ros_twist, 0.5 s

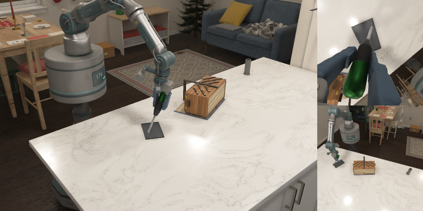R 597 -204 911, -21 6 -98, -97 9 22, 36. Base. Camera 1124 -1556 1674, -31 83 -47, 94 35 -1

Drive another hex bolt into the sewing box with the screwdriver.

twist: {linear: {x: -0.022, y: 0.120, z: -0.080}, angular: {x: -0.90, y: 0.03, z: 0.19}}
gripper: {position: 0.000}
cmd_vel: {linear: {x: 0.000, y: 0.000}, angular: {z: 0.000}}
